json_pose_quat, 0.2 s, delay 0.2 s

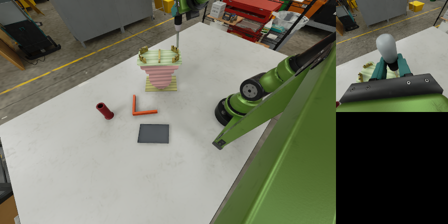R 398 23 1119, 80 -35 -49, -36 -93 7, 32. Camera 28 452 1291, 36 -36 -86, -71 -71 0
{"arm": {"position": [0.398, 0.023, 1.119], "rotation": [0.123, 0.853, -0.139, 0.488], "gripper": 0.032}}

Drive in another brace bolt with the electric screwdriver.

{"arm": {"position": [0.392, 0.024, 1.133], "rotation": [0.191, 0.816, -0.289, 0.463], "gripper": 0.022}}
